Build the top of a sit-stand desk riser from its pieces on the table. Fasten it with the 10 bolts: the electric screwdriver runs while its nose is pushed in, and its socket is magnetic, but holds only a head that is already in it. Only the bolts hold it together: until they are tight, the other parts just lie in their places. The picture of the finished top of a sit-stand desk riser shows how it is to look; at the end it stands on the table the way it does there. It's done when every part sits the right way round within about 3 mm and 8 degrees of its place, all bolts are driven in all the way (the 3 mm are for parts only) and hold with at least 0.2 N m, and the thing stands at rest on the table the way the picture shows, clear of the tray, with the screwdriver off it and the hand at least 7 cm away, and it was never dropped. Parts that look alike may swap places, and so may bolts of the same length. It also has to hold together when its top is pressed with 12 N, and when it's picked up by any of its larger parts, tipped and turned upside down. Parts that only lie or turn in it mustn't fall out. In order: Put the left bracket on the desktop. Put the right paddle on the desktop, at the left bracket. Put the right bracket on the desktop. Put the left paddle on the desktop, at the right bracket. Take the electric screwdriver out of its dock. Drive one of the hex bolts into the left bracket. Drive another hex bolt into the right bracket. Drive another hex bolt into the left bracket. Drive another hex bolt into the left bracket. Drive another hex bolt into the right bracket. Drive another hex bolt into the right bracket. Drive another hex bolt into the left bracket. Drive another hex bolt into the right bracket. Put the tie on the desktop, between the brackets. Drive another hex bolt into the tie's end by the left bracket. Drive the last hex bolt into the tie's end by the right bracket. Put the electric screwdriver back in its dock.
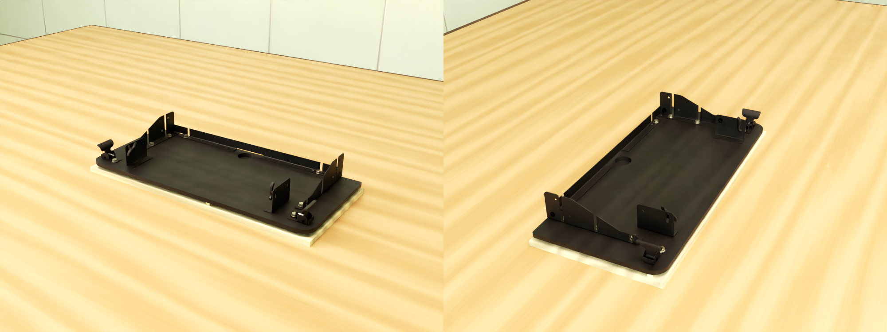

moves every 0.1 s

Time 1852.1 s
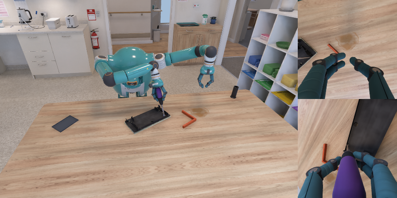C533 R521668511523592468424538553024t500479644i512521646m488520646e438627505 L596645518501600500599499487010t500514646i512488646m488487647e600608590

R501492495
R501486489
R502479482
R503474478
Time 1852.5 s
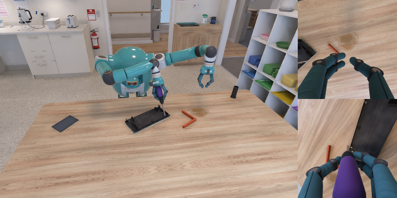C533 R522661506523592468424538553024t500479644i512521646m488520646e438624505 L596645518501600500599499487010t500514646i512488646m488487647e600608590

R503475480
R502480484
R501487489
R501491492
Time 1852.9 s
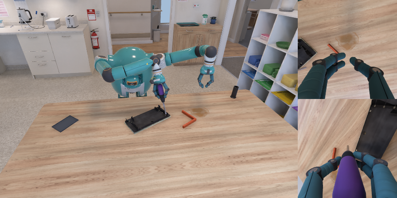C533 R522654499523592468424537553024t500479644i512521646m488520646e438620505 L596645518501600500599499487010t500514646i512488646m488487647e600608590

hold
hold
R500499501
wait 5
B500501500
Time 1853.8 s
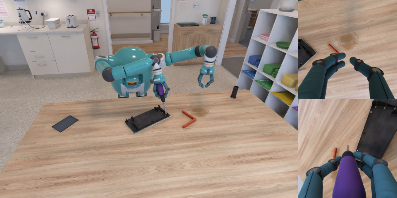C533 R523654499523592468424538553024t500479644i512521646m488520646e438619506 L596645518501600500599499487010t500514646i512488646m488487647e600608590

B500503500
R500499500 B500505500
B500507500
B499509500
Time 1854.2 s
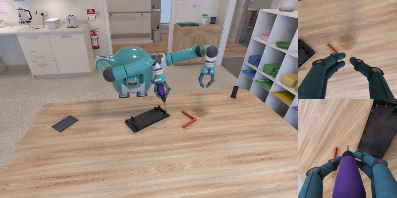C533 R525654499523592468424538553024t500479644i512521646m488520646e440619506 L597645519501600500599499487010t500514646i512488646m488487647e602608590

B499511500
B499513500
B499515500
B499517500
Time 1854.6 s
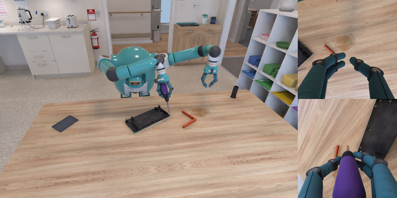C533 R530654500523592468424538553024t500479644i512521646m488520646e445619507 L603645520501600500599499487010t500514646i512488646m488487647e607608591

B499519500
B499521500
B499523500
B498525499
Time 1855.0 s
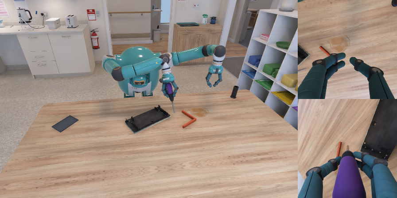C533 R539654502523592468424538553024t500479644i512521646m488520646e454619509 L612645521501600500599499487010t500514646i512488646m488487647e616608593

B498526499
B498527500
B498529500
B498531500
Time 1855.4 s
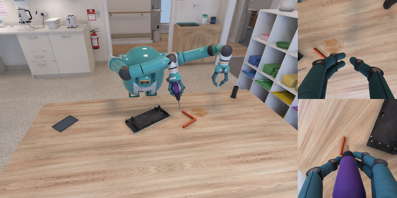C533 R550654504523592468424538553024t500479644i512521646m488520646e466619511 L623645524501600500599499487010t500514646i512488646m488487647e628608595

B498532500
B498533500
B498535500
B498536500
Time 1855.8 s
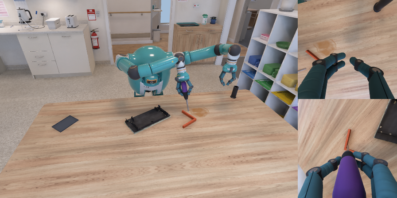C533 R564654507523592468424538553024t500479644i512521646m488520646e480619514 L637645527501600500599499487010t500514646i512488646m488487647e642608598

B498537500
B498537499
B498538499
B497539500
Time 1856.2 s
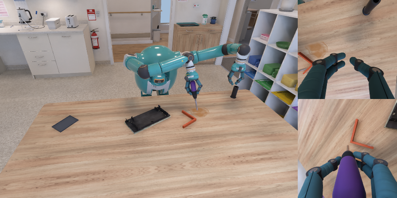C533 R580654510523592468424538553024t500479644i512521646m488520646e495619517 L653645529501600500599499487010t500514646i512488646m488487647e658608601

B497540500
B497540500
B498540500
B498541500
